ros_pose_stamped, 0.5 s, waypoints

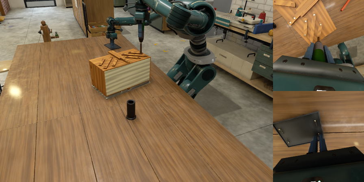R 531 -365 784, 0 0 -100, -45 89 0, 7. L 359 192 1048, 1 0 -100, -34 -94 0, 31. Base. Camera 506 1301 1373, -9 -84 -53, -99 11 0
right_pose: {position: {x: 0.5305, y: -0.3653, z: 0.7842}, orientation: {x: -0.230, y: 0.973, z: 0.002, w: 0.002}}
right_gripper: {position: 0.0074}
left_pose: {position: {x: 0.3595, y: 0.1922, z: 1.0476}, orientation: {x: -0.985, y: 0.171, z: -0.004, w: 0.001}}
left_gripper: {position: 0.0310}
base: {forward: 0.0000, left: 0.0000, turn_left: 0.000}

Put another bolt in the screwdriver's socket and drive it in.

right_pose: {position: {x: 0.5317, y: -0.3644, z: 0.7739}, orientation: {x: -0.221, y: 0.975, z: 0.002, w: 0.003}}
right_gripper: {position: 0.0174}
left_pose: {position: {x: 0.3595, y: 0.1924, z: 1.0417}, orientation: {x: -0.985, y: 0.172, z: -0.001, w: 0.001}}
left_gripper: {position: 0.0015}
